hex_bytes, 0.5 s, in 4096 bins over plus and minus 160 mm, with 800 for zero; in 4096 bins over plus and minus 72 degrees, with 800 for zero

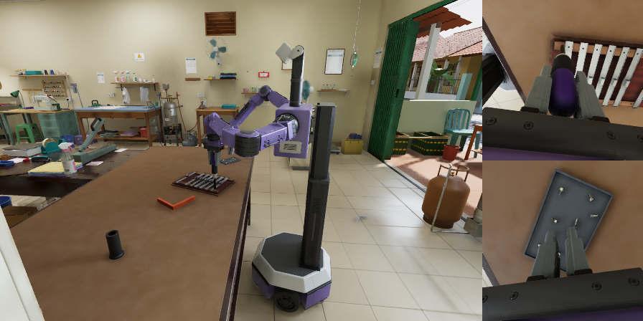R -81 521 1685, -10 94 -33, -95 0 30, 14. L -139 401 1134, -2 100 0, -86 -1 52, 30. Base. Camera 581, 0 33 95, 100 0 0

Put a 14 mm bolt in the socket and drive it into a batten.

800800800800800800D9E8067F4740800800800FFF800800800
